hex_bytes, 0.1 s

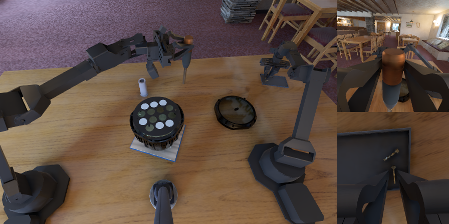R 607 642 743, 0 100 0, -98 0 22, 12. L 66 275 470, 97 6 24, 24 0 -97, 31. Head -6 54. Camera 659, 0 81 59, 100 0 0

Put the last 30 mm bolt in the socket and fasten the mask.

800800800800800800CFD8008008008008008009C6800800
